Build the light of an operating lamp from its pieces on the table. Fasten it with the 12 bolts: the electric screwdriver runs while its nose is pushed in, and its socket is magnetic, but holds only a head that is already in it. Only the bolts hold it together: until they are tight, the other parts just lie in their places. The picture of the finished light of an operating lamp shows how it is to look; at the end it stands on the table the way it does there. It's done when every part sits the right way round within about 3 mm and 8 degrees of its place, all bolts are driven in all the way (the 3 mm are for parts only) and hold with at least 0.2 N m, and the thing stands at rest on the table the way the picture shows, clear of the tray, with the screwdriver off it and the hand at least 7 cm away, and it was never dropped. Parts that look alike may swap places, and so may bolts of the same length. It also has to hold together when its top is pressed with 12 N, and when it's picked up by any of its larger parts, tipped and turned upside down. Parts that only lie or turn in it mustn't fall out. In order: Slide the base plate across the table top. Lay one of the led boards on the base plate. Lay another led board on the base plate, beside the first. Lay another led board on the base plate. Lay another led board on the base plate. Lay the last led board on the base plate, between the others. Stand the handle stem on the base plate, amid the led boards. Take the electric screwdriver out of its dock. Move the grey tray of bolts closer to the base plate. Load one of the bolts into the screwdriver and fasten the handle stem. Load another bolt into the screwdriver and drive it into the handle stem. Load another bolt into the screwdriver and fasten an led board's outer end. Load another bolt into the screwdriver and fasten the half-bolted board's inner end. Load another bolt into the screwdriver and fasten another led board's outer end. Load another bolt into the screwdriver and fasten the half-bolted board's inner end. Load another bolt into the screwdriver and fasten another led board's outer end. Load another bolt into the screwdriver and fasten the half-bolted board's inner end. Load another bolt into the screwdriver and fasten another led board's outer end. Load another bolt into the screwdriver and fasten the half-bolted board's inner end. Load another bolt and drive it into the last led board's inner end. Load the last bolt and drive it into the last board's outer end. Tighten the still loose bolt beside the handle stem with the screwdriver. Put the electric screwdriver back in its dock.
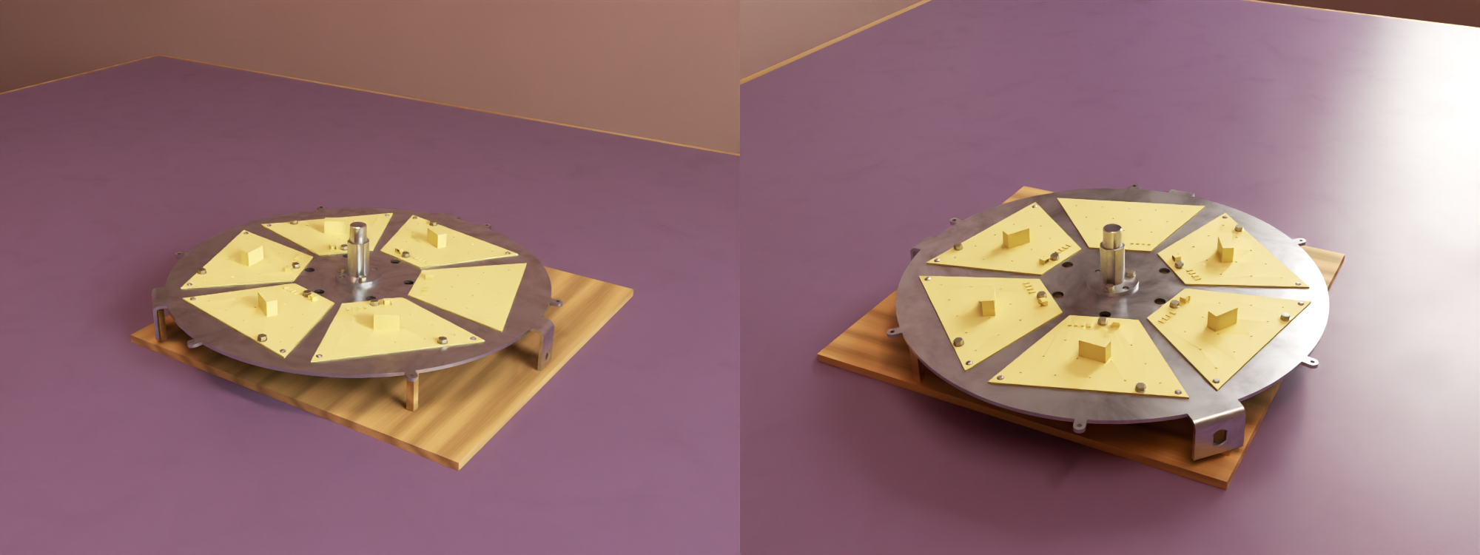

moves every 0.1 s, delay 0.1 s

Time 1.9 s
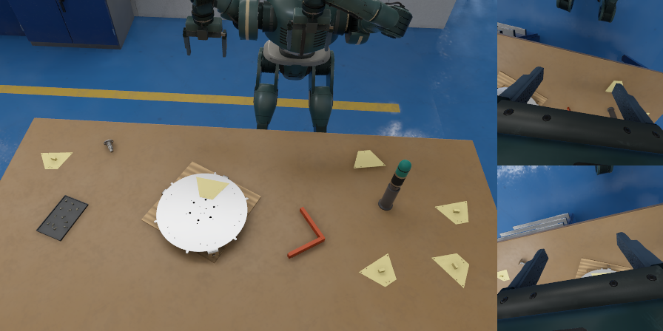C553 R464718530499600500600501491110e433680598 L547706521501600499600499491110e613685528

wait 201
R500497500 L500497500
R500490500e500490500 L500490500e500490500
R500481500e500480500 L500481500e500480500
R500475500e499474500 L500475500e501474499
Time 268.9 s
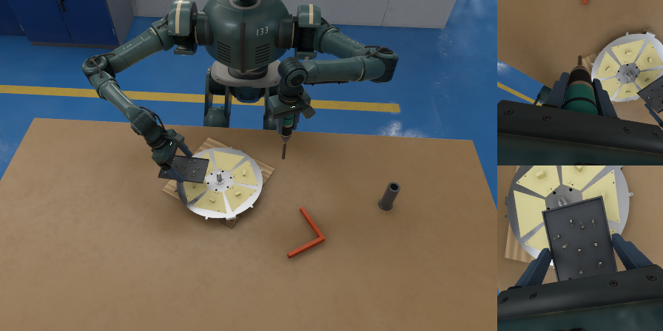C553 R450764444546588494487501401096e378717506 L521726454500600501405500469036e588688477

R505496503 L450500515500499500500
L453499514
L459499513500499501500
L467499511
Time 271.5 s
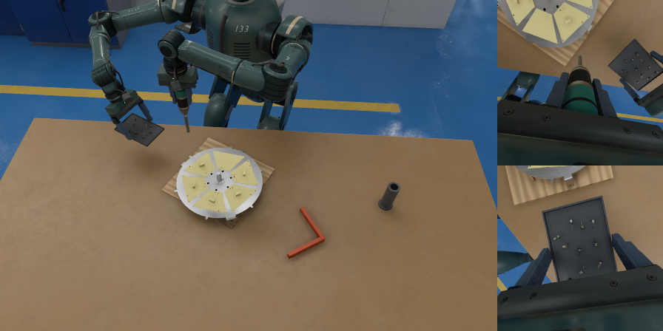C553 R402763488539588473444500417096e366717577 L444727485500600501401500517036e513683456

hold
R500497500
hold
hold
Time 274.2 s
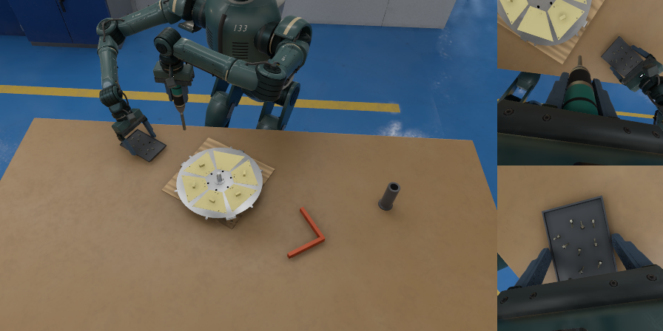C553 R401792490539588473442500418096e369729578 L442726486499600501402499518036e512683456

R500501501
R500499501
hold
hold
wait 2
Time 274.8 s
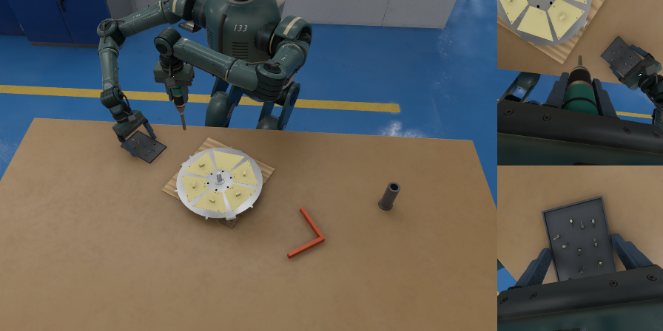C553 R401793490539588473442500418096e369729578 L442726486499600501402499518036e512683456

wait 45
R501500500500500500514
hold
hold
hold
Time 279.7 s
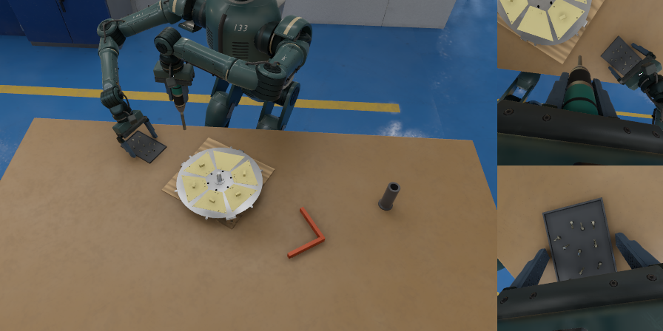C553 R401792489539588473443500418110e369729578 L443726486499600501402499518036e512683456

hold
hold
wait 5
R499498500
R499495501500500501500
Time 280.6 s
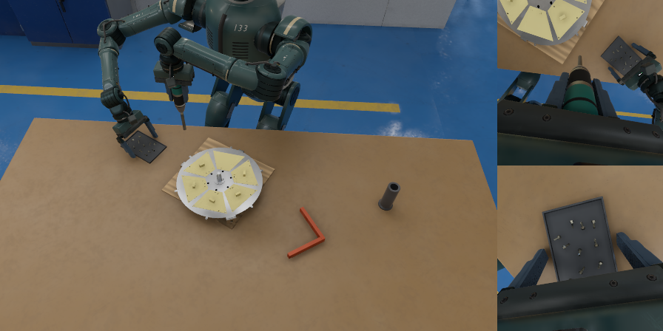C553 R401793490539588473442500418110e369729578 L443726486499600501402499518036e512683456

R498490503501500502500
R495488507504499506460
R490486512507499511460
R487489518510498515460
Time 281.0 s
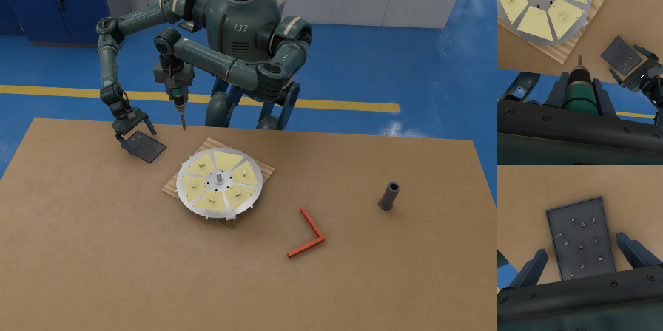C553 R399789492533591477443500418101e368725578 L443726486499600501402499518036e512683456

R483494524512498519460
R483499524512498519460
R485502521511498516460e499489494
R490504515508499512460
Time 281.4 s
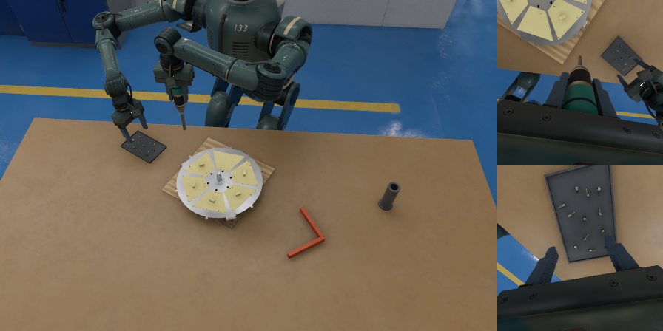C553 R392786501509599493445499416065e367720577 L443726486499600501402499518036e512683456

R494505508504499507460
R498505504502500503460
R499503502501500501466
hold
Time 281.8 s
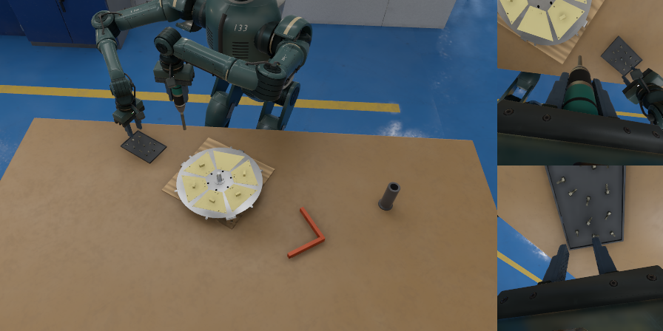C553 R390788505500600499446499416029e367719576 L443726486499600501402499518036e512683456

hold
hold
hold
hold
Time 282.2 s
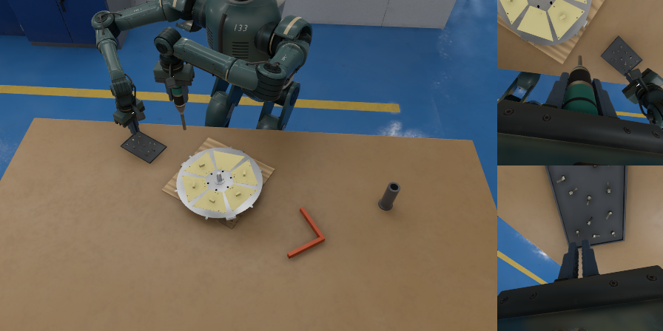C553 R390788505500600499446499416007e367719576 L443726486499600501402499518036e512683456

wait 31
R501501499500501500500
R502503499500502499500
R502505499500503499500
R502505499500504500500
R503505499500504500500
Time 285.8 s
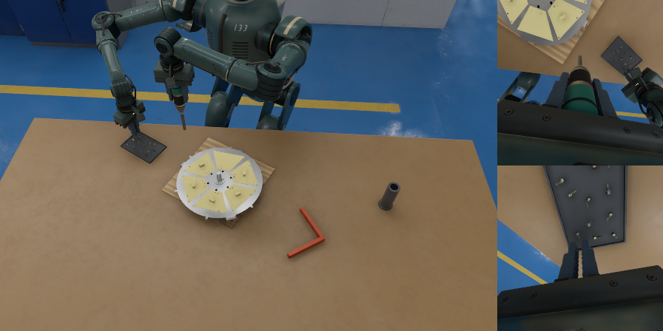C553 R390790504501600499443500418007e368720575 L443726486499600501402499518036e512683456

R502505499
R500504500
R500503500
R500503500
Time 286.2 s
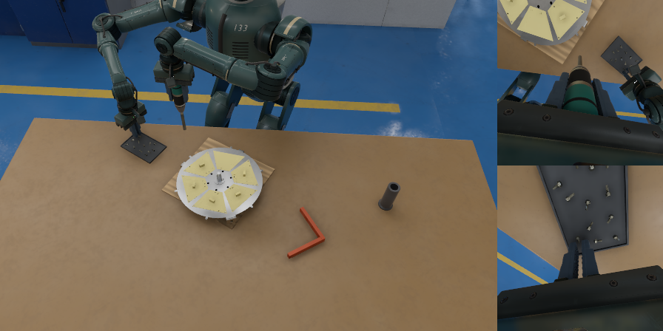C553 R391792504501600499441500419007e368721575 L443726486499600501402499518036e512683456

R500504500
R500504500
R500503500
R500503500
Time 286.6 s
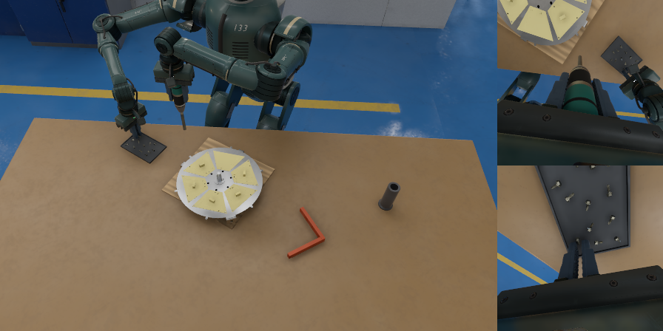C553 R391793504501600499441500419008e368722575 L443726486499600501402499518036e512683456

R500500500
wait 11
R501501500
hold
hold
R500501501500500500493
hold
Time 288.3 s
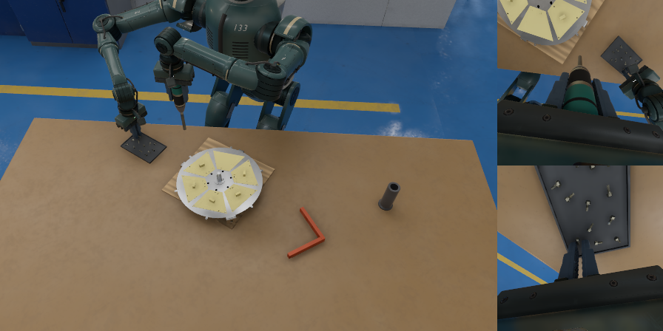C553 R391793504501600499441500419007e368722575 L443726486499600501402499518036e512683456

R500501500
hold
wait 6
R500499500
R500496500
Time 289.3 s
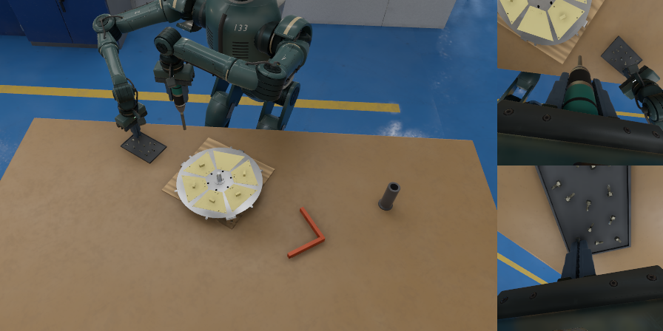C553 R391793504501600499441500419002e368722575 L443726486499600501402499518036e512683456

R502490500499500499500
R505484499498500497500
R512484495496499492500
R521488491492498485500
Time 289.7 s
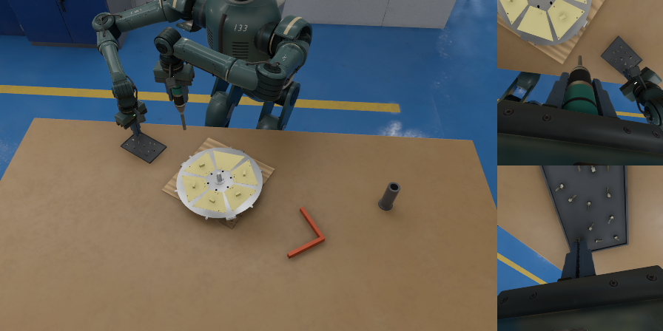C553 R393788504504600497441500419002e367720576 L443726486499600501402499518036e512683456

R529492488489498479500
R533493487487498477500
R535493486486498476500
R535493486485498476500
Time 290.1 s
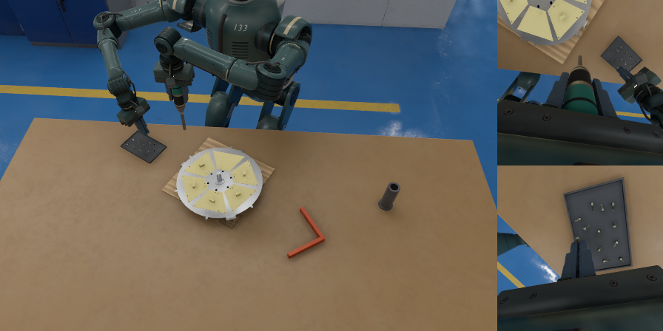C553 R405785499533593482444504417002e368725581 L443726486499600501402499518036e512683456

R534492486485499476500
R533490487485499476500
R533489487485498476500
R532489488485498477500
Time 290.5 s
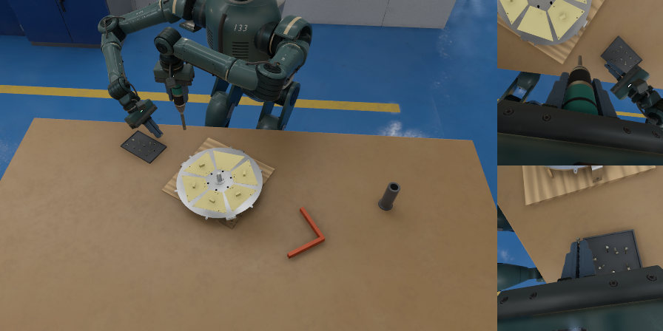C553 R420781492563569465448504415002e370733585 L443726486499600501402499518036e512683456

R532489488485499477500
R532489488485500477500
R528491489487500480500
R521493492490500485500
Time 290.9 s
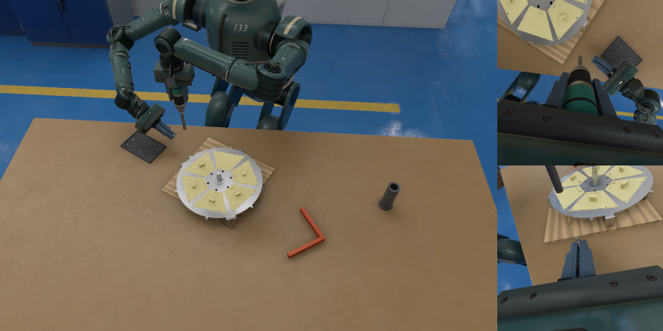C553 R434777487581536454450502413002e376746586 L443726486499600501402499518036e512683456

R513496496494500490500
hold
R501500500
hold
